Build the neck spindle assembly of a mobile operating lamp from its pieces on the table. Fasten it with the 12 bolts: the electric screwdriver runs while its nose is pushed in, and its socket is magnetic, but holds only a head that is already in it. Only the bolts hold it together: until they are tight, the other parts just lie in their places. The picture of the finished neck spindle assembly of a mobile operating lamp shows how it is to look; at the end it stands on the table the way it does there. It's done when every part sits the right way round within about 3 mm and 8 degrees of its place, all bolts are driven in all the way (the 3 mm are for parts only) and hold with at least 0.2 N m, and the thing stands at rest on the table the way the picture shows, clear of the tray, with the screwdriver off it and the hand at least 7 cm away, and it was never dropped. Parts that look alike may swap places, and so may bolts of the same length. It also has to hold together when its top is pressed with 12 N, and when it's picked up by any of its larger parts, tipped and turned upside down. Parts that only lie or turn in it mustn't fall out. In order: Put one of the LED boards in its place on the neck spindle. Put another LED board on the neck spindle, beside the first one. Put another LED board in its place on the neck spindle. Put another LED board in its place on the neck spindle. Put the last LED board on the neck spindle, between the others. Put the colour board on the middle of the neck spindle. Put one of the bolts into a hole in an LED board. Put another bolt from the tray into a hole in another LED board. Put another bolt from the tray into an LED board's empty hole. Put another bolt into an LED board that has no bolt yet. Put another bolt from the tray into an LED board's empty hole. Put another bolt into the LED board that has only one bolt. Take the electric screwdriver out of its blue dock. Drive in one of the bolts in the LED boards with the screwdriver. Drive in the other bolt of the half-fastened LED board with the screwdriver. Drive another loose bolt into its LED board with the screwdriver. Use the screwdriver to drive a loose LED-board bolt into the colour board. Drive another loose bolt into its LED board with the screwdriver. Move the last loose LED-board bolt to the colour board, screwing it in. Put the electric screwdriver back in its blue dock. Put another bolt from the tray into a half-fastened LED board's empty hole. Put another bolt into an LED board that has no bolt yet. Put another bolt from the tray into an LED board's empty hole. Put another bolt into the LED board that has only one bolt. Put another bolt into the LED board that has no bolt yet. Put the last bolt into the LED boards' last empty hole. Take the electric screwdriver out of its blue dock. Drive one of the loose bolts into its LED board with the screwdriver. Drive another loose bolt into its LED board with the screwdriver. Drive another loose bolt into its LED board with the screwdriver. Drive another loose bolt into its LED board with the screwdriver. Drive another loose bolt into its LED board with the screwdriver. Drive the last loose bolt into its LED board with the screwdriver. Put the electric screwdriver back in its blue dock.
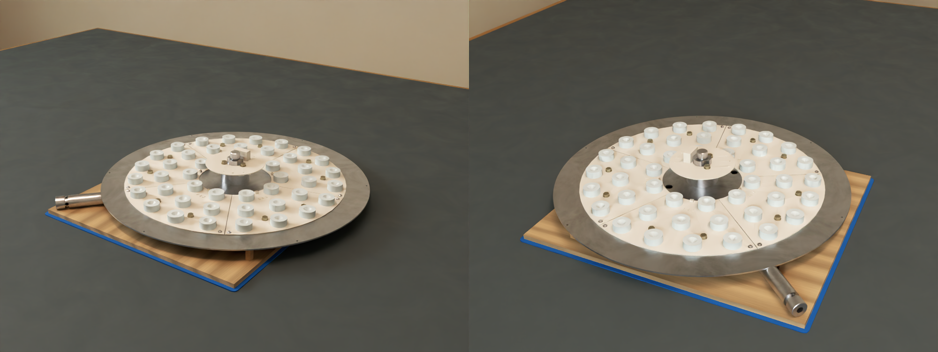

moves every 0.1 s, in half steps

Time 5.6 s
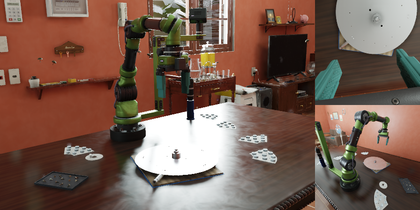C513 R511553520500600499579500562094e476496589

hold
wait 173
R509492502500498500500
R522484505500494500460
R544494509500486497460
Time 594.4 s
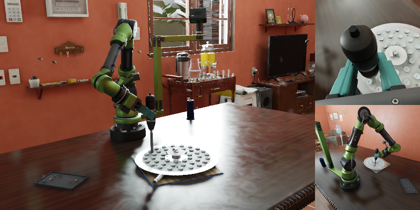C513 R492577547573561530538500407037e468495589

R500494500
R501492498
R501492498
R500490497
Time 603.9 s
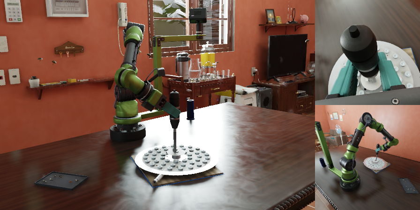C513 R513572532573562530538501407037e477499583

hold
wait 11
R502500501
R499500502
R499502502
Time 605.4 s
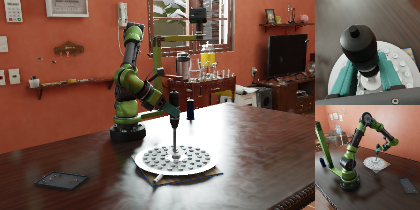C513 R513572532573562530538500407037e476499583

R500504503
R500506503
R502506501
R502506501
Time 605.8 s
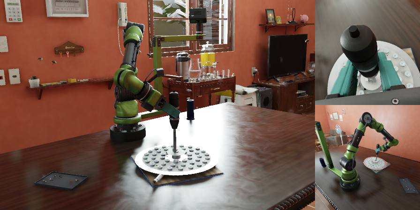C513 R513572532573562529538499407037e476499583

R502506501
hold
R500506500
hold
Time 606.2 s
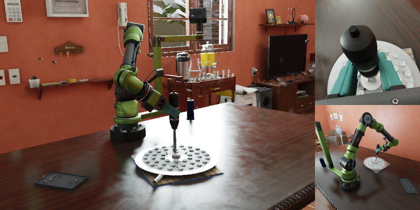C513 R513572532573561529538500407037e476499583

hold
hold
hold
R502506501
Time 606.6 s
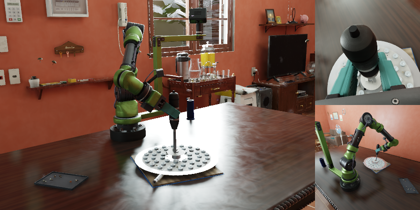C513 R513572532573561529538500407037e476499583

hold
hold
hold
R500506500
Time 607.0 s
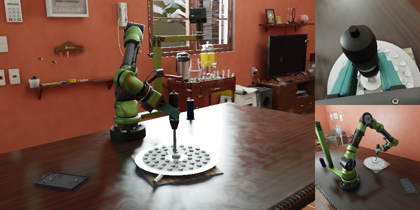C513 R513573532573561529538500407037e476499583

hold
R500506500
hold
R502508501
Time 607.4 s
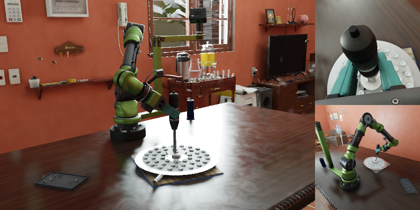C513 R513573532573561530538500407037e476499582

hold
hold
hold
hold
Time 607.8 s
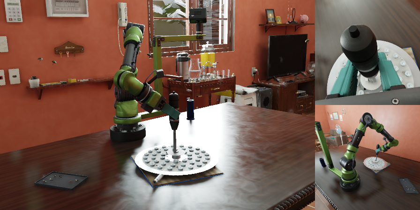C513 R513573532573561530538500407037e476499582

hold
hold
hold
hold
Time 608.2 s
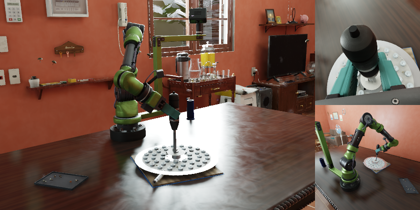C513 R513573532573561530538500407037e476499582

hold
hold
hold
hold
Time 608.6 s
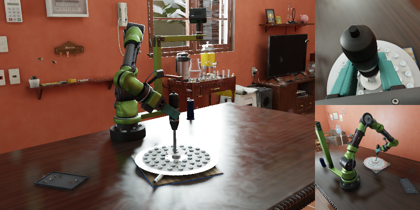C513 R513573532573561530538500407037e477500582

hold
R500502500
R500500500
R500500500
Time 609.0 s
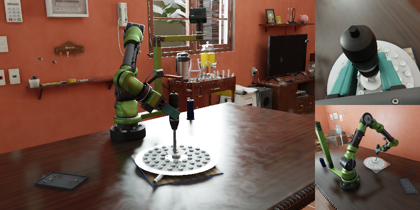C513 R513573532573561530538500407037e476499582

R502498501
hold
R500500500
hold
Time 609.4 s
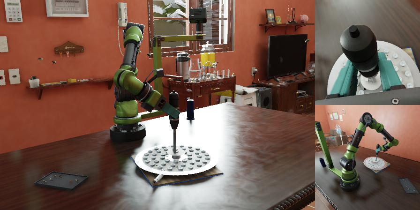C513 R513572532573561530538500407037e476499583

hold
hold
hold
hold
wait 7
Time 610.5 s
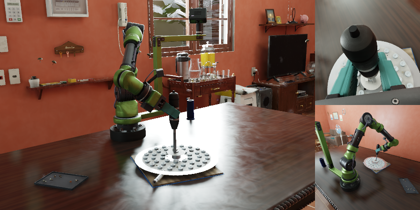C513 R513572532573561530538500407037e476499582

hold
hold
hold
hold
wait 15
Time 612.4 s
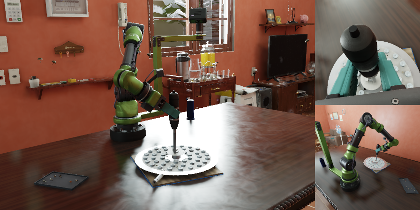C513 R513572532573561530538500407037e476499582

hold
hold
hold
hold
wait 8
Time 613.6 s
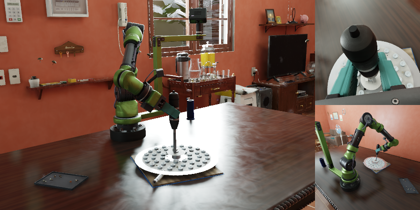C513 R513572532573561530538500407037e476499582

hold
hold
hold
hold
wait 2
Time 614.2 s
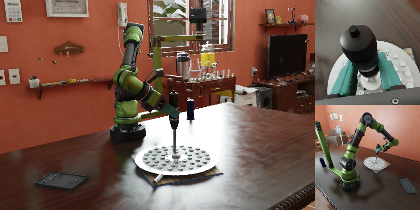C513 R513572532573561530538500407037e476499582

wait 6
R500500500
R502498501
R502494501
R500492500
R500490500
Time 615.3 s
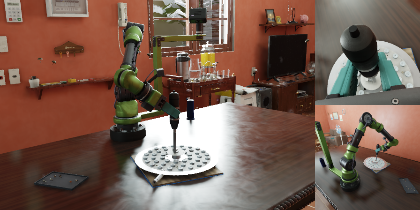C513 R513572532573562529538499407037e476499583

R501488498
R504484495
R509480489
R525480471
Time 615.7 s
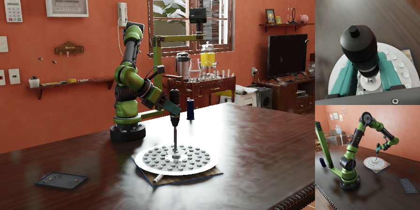C513 R514569531573562529538500407037e476499583

R540486455
R550496443e532536459
R555506439
R548518449
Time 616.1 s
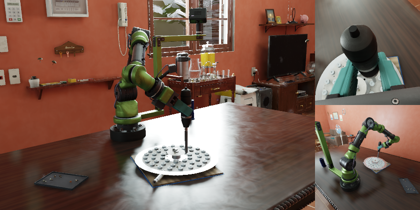C513 R524568519573562530538500408037e482506575

R534524463
R517526478
R505524491
R500514497
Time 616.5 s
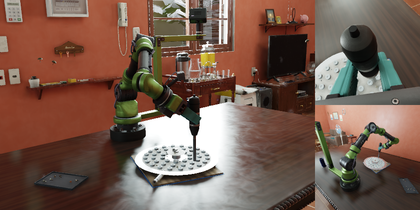C513 R529574514573561530538500407037e485511570

hold
hold
hold
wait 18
R497498498
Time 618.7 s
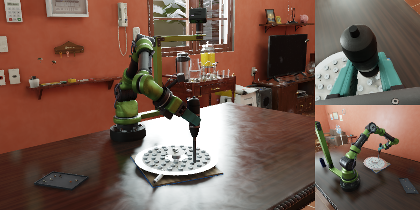C513 R529574514573561530538500407037e485511570

R489498494
R485500490
R485502490
R489502494
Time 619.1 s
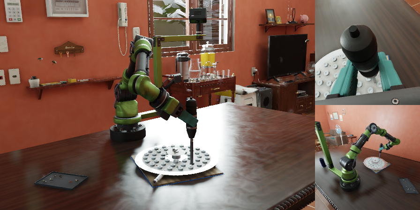C513 R526575512573561529538500407037e484512568

R494502498
R498502499
R500502500
R500504500
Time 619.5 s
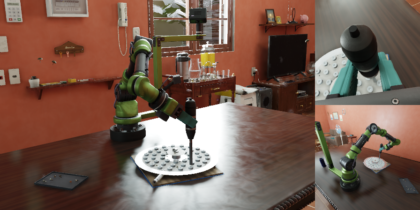C513 R526576512573561529538500407037e484513568

R500510500
R500510500
hold
hold
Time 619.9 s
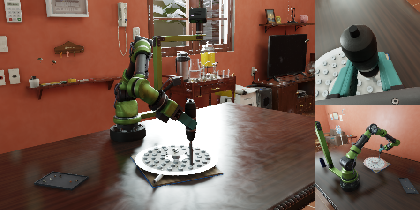C513 R526577512573561530538500407037e484513567

hold
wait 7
R501502498
hold
hold
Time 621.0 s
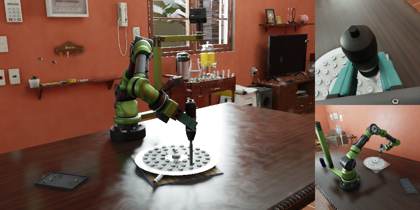C513 R526577512573561530538500407037e484513567

R500502500
hold
hold
hold
hold
